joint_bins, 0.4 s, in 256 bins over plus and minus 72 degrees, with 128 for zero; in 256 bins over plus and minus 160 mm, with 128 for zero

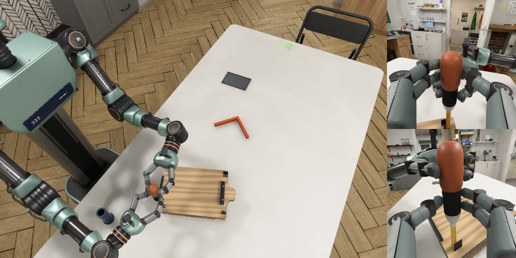R joints 37 6 55 95 -86 2, 636 -64 205, 14 99 1, 99 -14 0, 26, tips 0 -21 143, 12 22 146, -12 22 146. L joints 33 -8 72 77 -76 17, 636 -53 253, 22 -98 -5, -98 -22 1, 27, tips 0 22 145, 12 -23 146, -12 -23 146. Torso joints 671. Base. Camera 949 -234 1088, -32 46 -83, 86 51 -5

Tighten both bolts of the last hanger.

128 128 128 128 128 128 83 128 121 130 128 133 129 128 133 129 128 128 129 128 128 128 26 128 128 128 128 128 128 128 128 128 128 128 128 128
